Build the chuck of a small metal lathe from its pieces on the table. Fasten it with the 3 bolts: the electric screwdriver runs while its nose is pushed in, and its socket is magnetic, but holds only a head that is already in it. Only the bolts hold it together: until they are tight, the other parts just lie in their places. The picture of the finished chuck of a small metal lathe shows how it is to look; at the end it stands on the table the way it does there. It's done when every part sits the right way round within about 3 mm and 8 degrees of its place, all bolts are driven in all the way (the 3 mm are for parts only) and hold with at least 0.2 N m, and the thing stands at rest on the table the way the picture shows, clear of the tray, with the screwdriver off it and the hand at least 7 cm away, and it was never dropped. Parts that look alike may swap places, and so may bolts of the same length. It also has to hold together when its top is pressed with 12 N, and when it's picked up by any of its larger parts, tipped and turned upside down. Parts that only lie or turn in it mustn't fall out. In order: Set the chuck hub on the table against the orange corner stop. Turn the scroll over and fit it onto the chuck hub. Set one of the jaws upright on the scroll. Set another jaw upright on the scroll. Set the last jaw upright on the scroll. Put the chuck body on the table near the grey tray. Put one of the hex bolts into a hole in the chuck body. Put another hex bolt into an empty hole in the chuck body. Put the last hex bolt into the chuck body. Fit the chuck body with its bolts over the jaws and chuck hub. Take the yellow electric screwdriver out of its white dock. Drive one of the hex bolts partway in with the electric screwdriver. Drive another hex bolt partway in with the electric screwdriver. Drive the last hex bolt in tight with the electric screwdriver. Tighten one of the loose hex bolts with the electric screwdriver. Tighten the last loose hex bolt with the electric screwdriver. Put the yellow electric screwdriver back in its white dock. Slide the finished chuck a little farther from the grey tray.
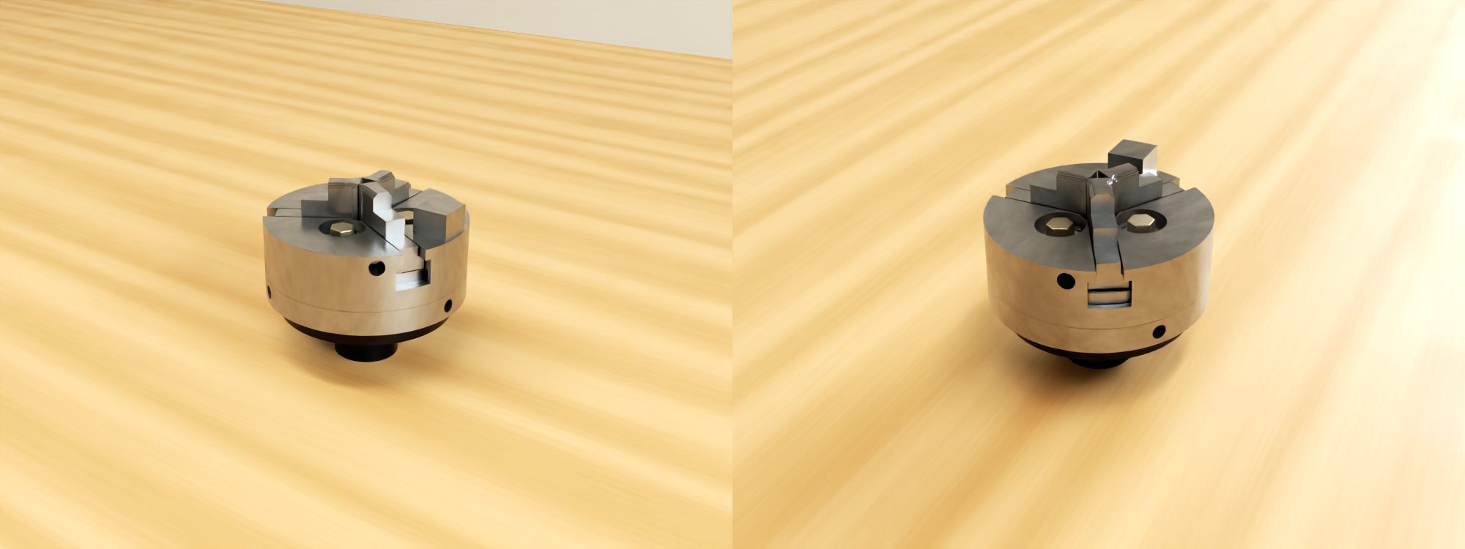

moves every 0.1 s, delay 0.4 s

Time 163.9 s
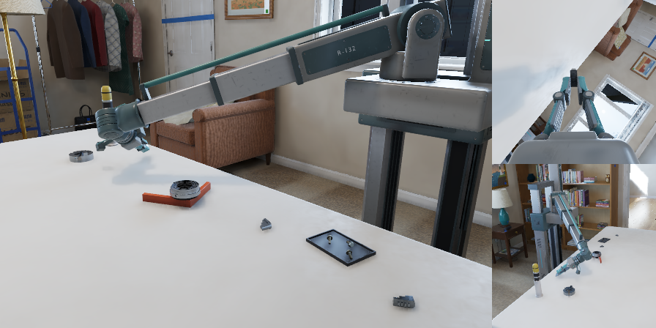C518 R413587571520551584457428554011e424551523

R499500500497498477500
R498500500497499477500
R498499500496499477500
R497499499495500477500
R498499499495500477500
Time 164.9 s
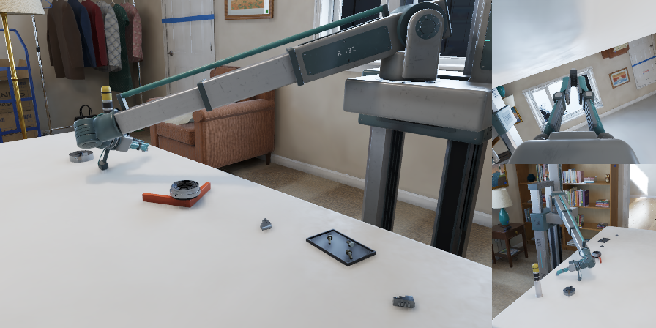C518 R411586571546536581420477556011e408558524

R500510501497500492500
R500508501499500496500
hold
hold
hold
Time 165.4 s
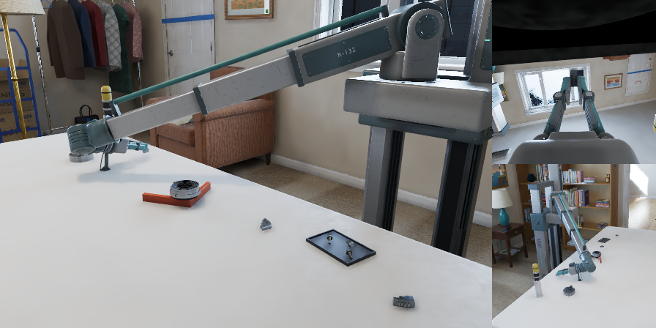C518 R411588572554530579418499557011e403563526

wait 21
R500502499
R500505499
R499507499
R499507499
R499505500
hold
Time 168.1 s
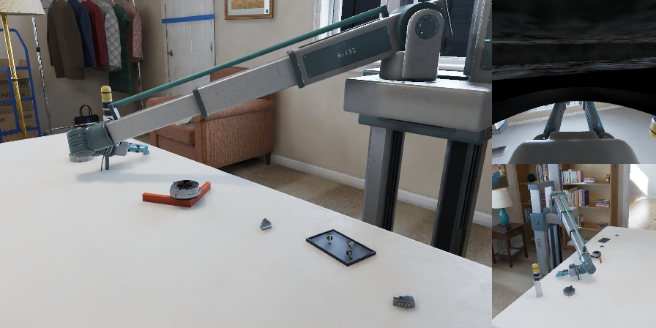C518 R411589571554530579418500557011e403565526

hold
hold
hold
hold
hold
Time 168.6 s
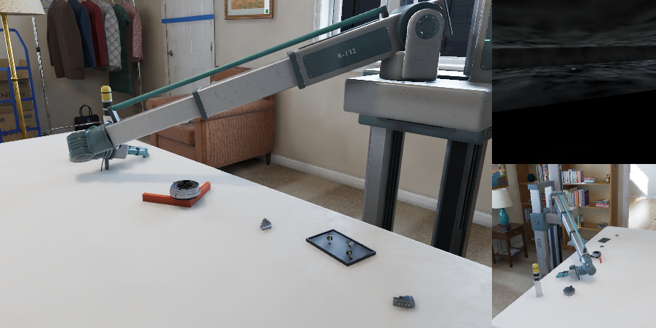C518 R410591571554530579418500557011e403566525

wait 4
R500501500499500500514
hold
hold
hold
R500499500
R499495498
R497490495
R497484495500501502500
R498480496499503504497
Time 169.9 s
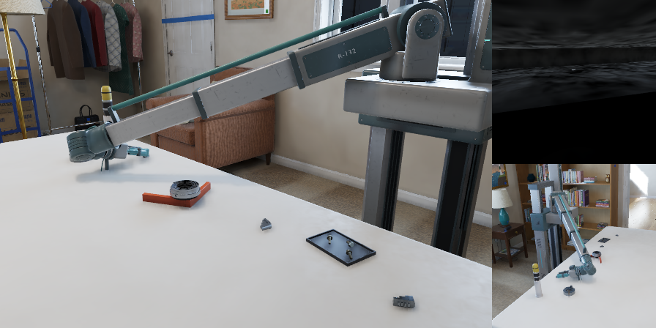C518 R410591571554531578418500557026e403566526

R500482499497507508500
R501487501495510511500
R502494502494513514500
R503496503494514516500
R503497503494516517500
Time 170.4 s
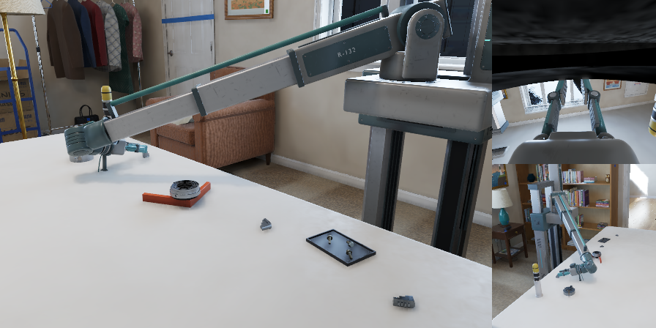C518 R409586570555533577419498558025e401559525

R503497503493517517500
R503497503493518516500
R503497502494518515500
R504498503494518515500
R503498503494519515500
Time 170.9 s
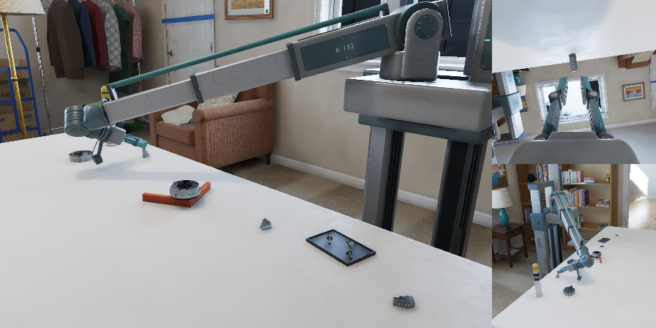C518 R410584571559550563433488573023e400548534

R503498503494520514500
R503499504494520513500
R502499503494520512500
R503499502494521512500
R503499502495521511500
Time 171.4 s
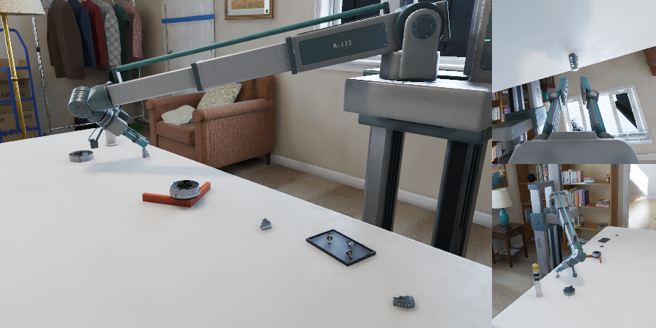C518 R412583571560569541458483589023e402538546

R502500502495522511500
R502500503495522510500
R502501503494522509500
R502500503494522508500
R502500502494522508500
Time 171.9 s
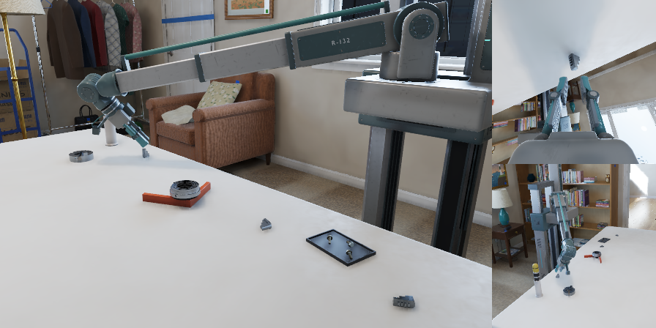C518 R413582572555581518489485598023e405531559

R501500502494523507500
R501500502494523506500
R501500502493523505500
R501500502493523505500
R502500502493523505500
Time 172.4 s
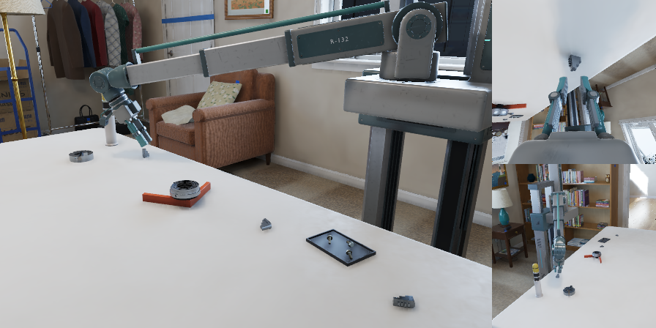C518 R413582573547588495522494597023e411528572

R502500503493523504500
R502500503493523503500
R501501502492523503500
R501501502492523502500
R502500502491523502500
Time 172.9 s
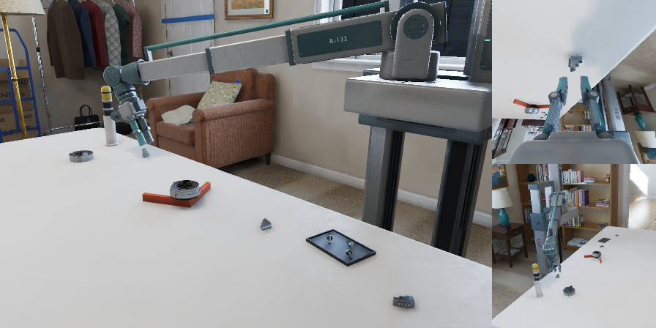C518 R413582574534590473553505584023e418527583

R502500503491523501500
R502501503490523501500
R501501503490523500500
R501501503490522499500
R501501503489522499500
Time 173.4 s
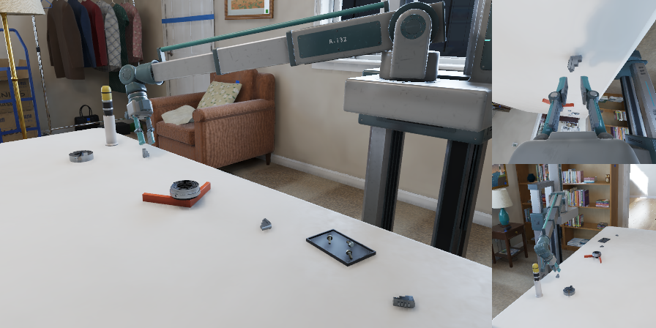C518 R414582575519587453578516561023e427529594

R501501503489522499500
R501501503488522499500
R501501503488521498500
R501501503487521498500
R501502503487521498500
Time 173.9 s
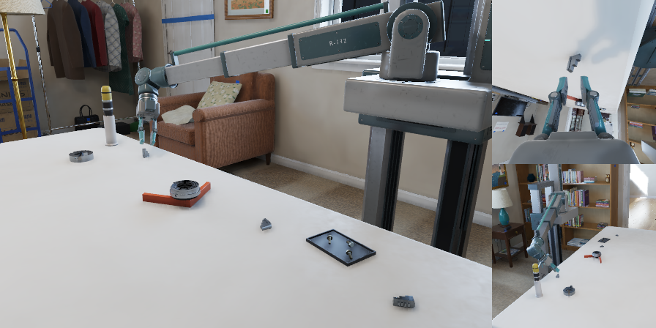C518 R414583577501578438593522530023e436534602

R501502503487521498500
R501502504487520497500
R501502503486520497500
R501502504486520496500
R501502503486520496500
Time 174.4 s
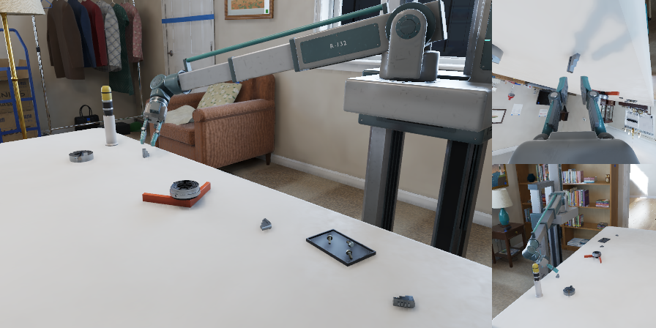C518 R414583578482566427598522496023e447540608

R501502503486519496500
R501502503486518497500
R501502503487516497500
R502505502489513497500
R501508501492509498500
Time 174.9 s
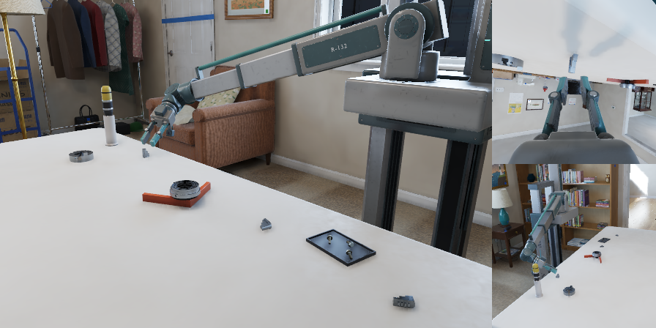C518 R415584580463553423593512464023e457548611

R500507500495505499500
R500505500
R500502500499501500500
hold
hold
